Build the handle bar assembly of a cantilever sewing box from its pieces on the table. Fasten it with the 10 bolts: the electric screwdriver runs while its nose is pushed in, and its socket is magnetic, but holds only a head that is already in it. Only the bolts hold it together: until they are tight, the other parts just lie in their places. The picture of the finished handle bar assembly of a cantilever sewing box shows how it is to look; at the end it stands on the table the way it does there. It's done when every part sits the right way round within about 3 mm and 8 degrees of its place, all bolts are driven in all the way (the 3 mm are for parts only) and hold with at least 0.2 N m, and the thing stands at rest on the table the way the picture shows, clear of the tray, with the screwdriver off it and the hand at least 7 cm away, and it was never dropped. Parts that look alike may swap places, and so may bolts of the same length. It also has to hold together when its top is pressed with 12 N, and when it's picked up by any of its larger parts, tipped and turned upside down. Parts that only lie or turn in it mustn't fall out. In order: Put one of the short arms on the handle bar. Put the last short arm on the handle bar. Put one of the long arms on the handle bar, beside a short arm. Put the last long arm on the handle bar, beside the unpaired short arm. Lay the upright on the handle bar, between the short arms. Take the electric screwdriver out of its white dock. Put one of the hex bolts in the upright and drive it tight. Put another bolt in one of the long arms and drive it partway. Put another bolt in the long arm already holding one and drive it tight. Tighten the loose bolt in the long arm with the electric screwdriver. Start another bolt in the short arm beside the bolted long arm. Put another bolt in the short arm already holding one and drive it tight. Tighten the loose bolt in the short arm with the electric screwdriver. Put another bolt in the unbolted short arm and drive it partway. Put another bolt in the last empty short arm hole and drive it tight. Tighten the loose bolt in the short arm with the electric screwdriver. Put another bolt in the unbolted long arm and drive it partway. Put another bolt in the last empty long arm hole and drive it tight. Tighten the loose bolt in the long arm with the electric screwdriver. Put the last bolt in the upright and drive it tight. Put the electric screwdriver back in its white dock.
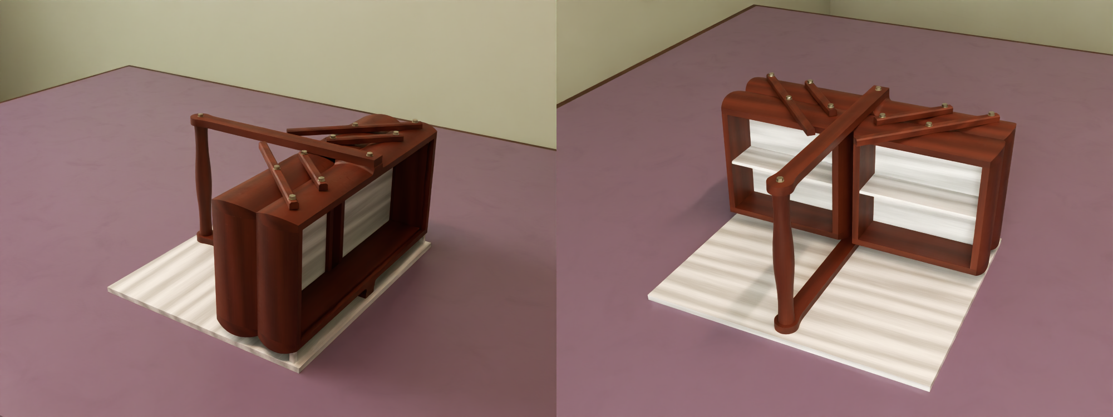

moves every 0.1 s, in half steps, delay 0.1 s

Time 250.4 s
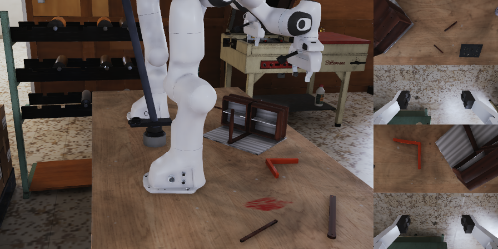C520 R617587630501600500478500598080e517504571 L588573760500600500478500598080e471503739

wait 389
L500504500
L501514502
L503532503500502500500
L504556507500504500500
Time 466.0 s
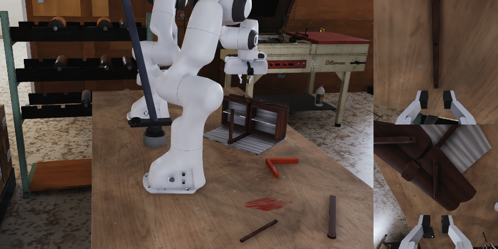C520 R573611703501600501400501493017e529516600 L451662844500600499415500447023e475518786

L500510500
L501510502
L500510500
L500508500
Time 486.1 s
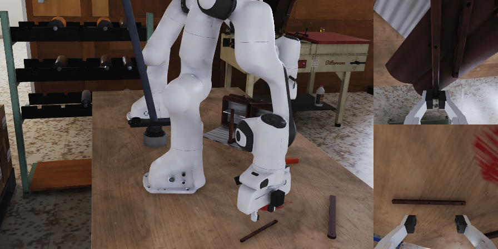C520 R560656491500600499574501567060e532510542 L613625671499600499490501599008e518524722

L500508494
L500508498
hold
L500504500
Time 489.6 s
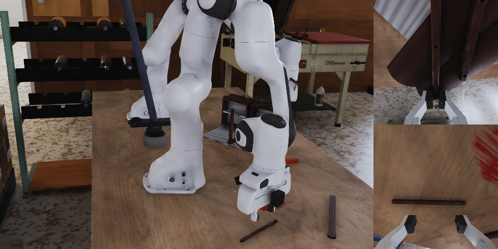C520 R560656491500600499574501567060e532510542 L613627670498600499490500599010e519525721

hold
hold
hold
hold
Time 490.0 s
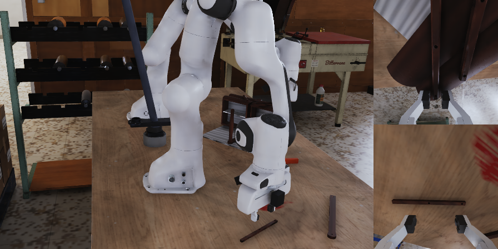C520 R560656491500600500574501567060e532510542 L613627670498600499490500599017e519525721

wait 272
R500500500500502500463
R499502498502508499500 L500492500
R495502497505516495500 L500482500
R490504491508530492500 L500464500
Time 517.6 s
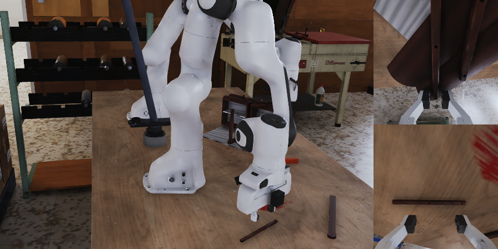C520 R560656491500600500576500565055e532510542 L613627670498600500490500599017e518525721

R486506488513544489500 L500450502
R483508485517554488500 L500440500
R481506485519558488500 L500440498
R482506483523558489500 L500454498
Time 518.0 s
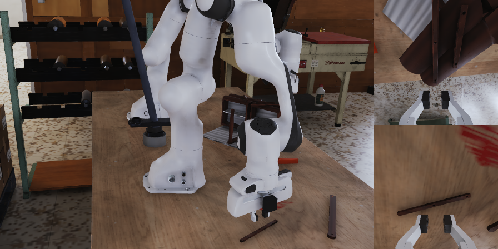C520 R557657489509599508591489539023e531511538 L613617670499600499490501599017e515521722

R482504481525556492500 L502472500
R482506481527556492500 L502490500
R482506481526554494500
R482506481528554495500
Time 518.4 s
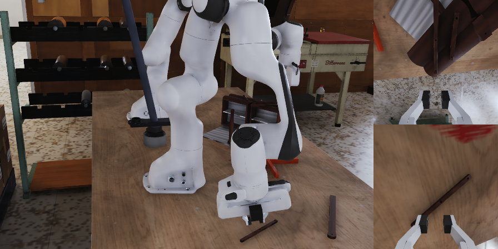C520 R553658485521596518598479495023e530512534 L613610670499600499490500599017e513520722

R482504483532554498500
R482506483533552498500
R482506483533550500500
R482504483533546500500
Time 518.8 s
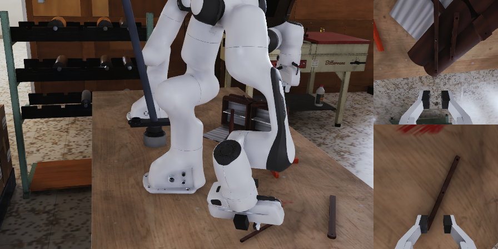C520 R549660481533590528587484453023e530514528 L613610670498600499490500599017e513520722

R483504485531542502500
R488502489524530502500
R493502494516518500500
R497500495506508500500
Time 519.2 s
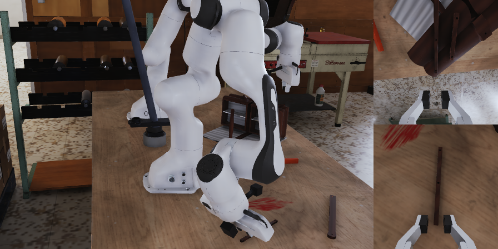C520 R546661479541584536568498427023e530518523 L613610670498600499490500599017e513520722

hold
R500498500500500500500
R500500500
hold
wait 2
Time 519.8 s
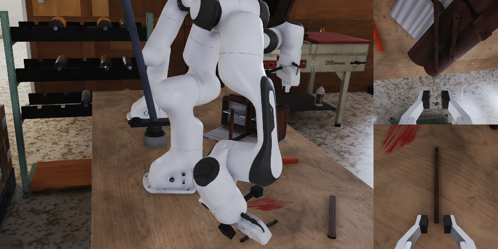C520 R546661478543582537565501424023e530518522 L613610670498600499490500599017e513520722

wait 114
R502504500500500498500
R502508500499500498500
R502510500
R502508500
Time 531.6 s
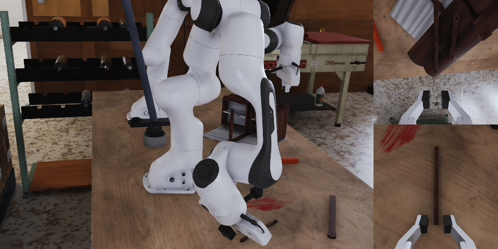C520 R546662478544582537565499424023e531519521 L613610670498600499490500599017e513520722

R502508500
R500508500
R500508500
R500506500
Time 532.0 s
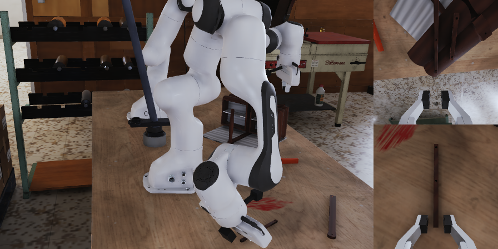C520 R546663478544582537565499424023e532520520 L613610670498600499490500599017e513520722

R500504500
R500504500
R500504500
R500504500
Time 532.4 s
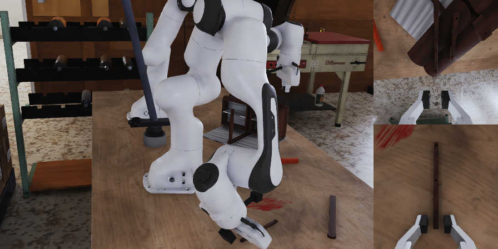C520 R546665478544582537565499424023e532521519 L613610670498600499490500599017e513520722

hold
R500502500
R500502500
hold
R500502500
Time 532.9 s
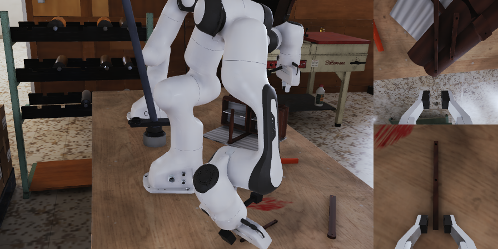C520 R546665478544582537565499424023e533521519 L613610670498600499490500599017e513520722

R500502500
hold
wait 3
Re510502502
hold
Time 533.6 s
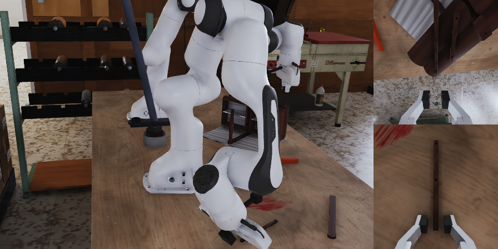C520 R546666478544582537565499424023e533521518 L613610670498600499490500599017e513520722

hold
hold
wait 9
R500500502500500500477
hold
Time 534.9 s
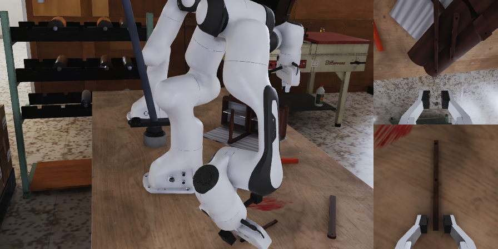C520 R546666478544582537565499424023e534522519 L613610670498600499490500599017e513520722

hold
hold
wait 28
R500494500
R500486500
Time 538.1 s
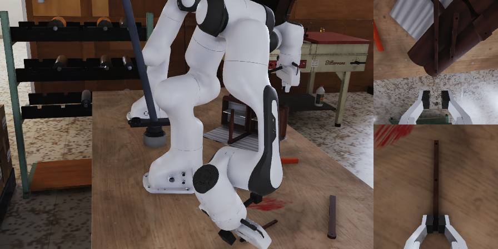C520 R546666478544582537565499424007e534521519 L613610670498600499490500599017e513520722

R502468500
R506448501
R522436512500496498500
R548438531501488496500
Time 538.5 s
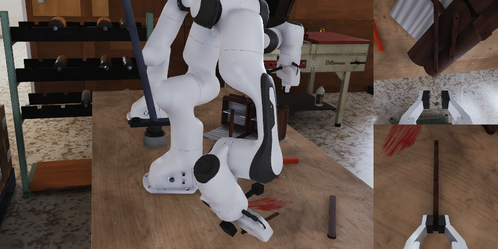C520 R547659478544582536565499424007e530517523 L613610670498600499490500599017e513520722

R569444546502478492500
R577450553504470491500
R577454556505464487500
R577456561507458481500
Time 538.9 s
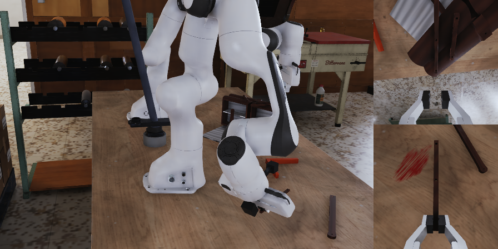C520 R561646488541579545577496436007e525510534 L613610669498600499490500599017e513520722

R575458562508456477500
R573462564510456478500
R569464569510456476500
R566464574511458472500
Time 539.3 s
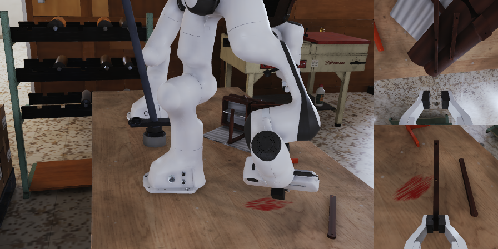C520 R575638500536572560591488460007e525509538 L613610670498600500490500599017e513520722

R560464579512460470500
R555466586512462470500
R551466591512462470500
R549464591514464469500
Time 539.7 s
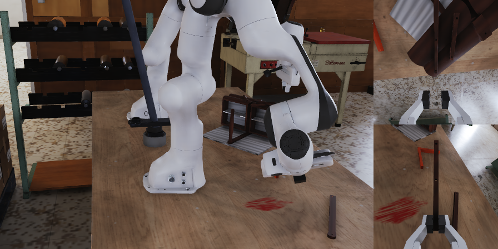C520 R590630519528558576594468490007e527509541 L613610670498600500490500599017e513520722

R545464592515466467500
R541466593515466465500
R534466595518468463500 L499498498496502501500
R527468598518470463500 L496494493491504504500
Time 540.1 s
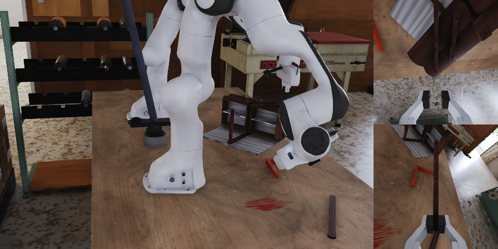C520 R598624536520546586585448508007e529508544 L613610670498600500490500599017e513520722

R521468598518472463500 L492488482482508508500
R512466600519474464500 L487482468472514514500
R506462600520476462500 L482476458461518517500
R504460600520478460500 L475472452452520519500
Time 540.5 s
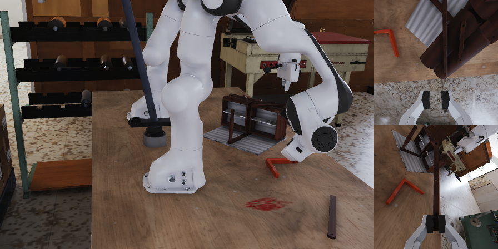C520 R602616560510528595562424516007e531508547 L611607664491598484497516599017e514520724

R502460598522478460500 L473470450446520519506
R497460594524480461500 L476470449444520517500
R491458595524482461500 L476468449445518515500
R487454594524484461500 L474464448443518514500
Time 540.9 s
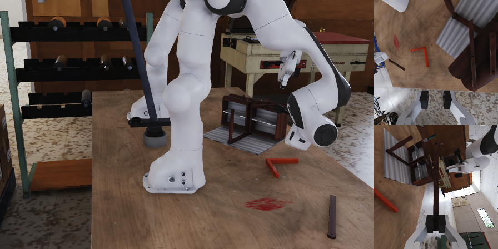C520 R603608579501513599538408512007e532508551 L606602655476586455506547588022e516521729

R485454593524486461500 L474464448441516514500
R482454586526488461500 L475468450441514512500
R483458576525490467500 L475468450440512510500
R488468565521494472500 L473472450438512507500
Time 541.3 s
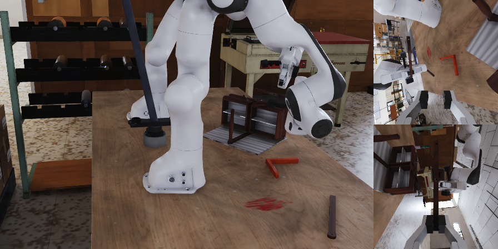C520 R599597600490495599506400495007e531507556 L600594643461555426510582556023e520524733

R492478549516496479500 L472480446442508508500
R494488532509498488500 L469488436449506508500
R499494514505500495500 L467498436462504505500
L470506439
